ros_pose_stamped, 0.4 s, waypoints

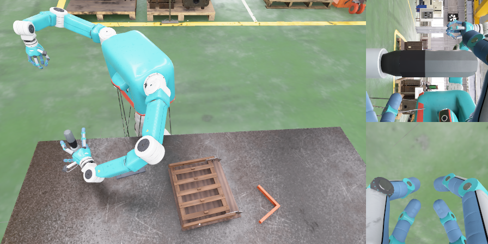R 443 -320 271, 1 -1 -100, 92 -39 1, 26, tips 0 -20 123, 20 0 123, 0 20 123, -20 0 123. L 482 199 150, 9 -100 0, 70 6 71, 100, tips 0 57 123, 96 0 108, 0 -57 123, -92 0 112. Base. Camera 477 1020 1105, -41 -51 -76, -81 58 4
right_pose: {position: {x: 0.4428, y: -0.3204, z: 0.2706}, orientation: {x: 0.832, y: 0.554, z: 0.001, w: 0.004}}
right_gripper: {position: 0.0263}
right_thumb: {thumb_x: 0.0000, thumb_y: -0.0196, thumb_z: 0.1231}
right_index: {index_x: 0.0196, index_y: 0.0000, index_z: 0.1231}
right_middle: {middle_x: 0.0000, middle_y: 0.0201, middle_z: 0.1230}
right_ring: {ring_x: -0.0196, ring_y: 0.0000, ring_z: 0.1232}
left_pose: {position: {x: 0.4817, y: 0.1986, z: 0.1504}, orientation: {x: 0.641, y: 0.299, z: -0.242, w: 0.664}}
left_gripper: {position: 0.1001}
left_thumb: {thumb_x: 0.0000, thumb_y: 0.0568, thumb_z: 0.1228}
left_index: {index_x: 0.0963, index_y: 0.0000, index_z: 0.1081}
left_middle: {middle_x: 0.0000, middle_y: -0.0567, middle_z: 0.1229}
left_ring: {ring_x: -0.0921, ring_y: 0.0000, ring_z: 0.1121}
base: {forward: 0.0000, left: 0.0000, turn_left: 0.000}

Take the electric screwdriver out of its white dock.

right_pose: {position: {x: 0.4427, y: -0.3205, z: 0.2714}, orientation: {x: 0.832, y: 0.554, z: 0.001, w: 0.004}}
right_gripper: {position: 0.0265}
right_index: {index_x: 0.0195, index_y: 0.0000, index_z: 0.1231}
right_middle: {middle_x: 0.0000, middle_y: 0.0202, middle_z: 0.1230}
right_ring: {ring_x: -0.0195, ring_y: 0.0000, ring_z: 0.1233}
left_pose: {position: {x: 0.4821, y: 0.1866, z: 0.1505}, orientation: {x: 0.641, y: 0.299, z: -0.242, w: 0.664}}
left_gripper: {position: 0.1006}
left_thumb: {thumb_x: 0.0000, thumb_y: 0.0570, thumb_z: 0.1228}
left_index: {index_x: 0.0964, index_y: 0.0000, index_z: 0.1080}
left_middle: {middle_x: 0.0000, middle_y: -0.0570, middle_z: 0.1229}
left_ring: {ring_x: -0.0963, ring_y: 0.0000, ring_z: 0.1082}
base: {forward: 0.0003, left: 0.0000, turn_left: 0.000}
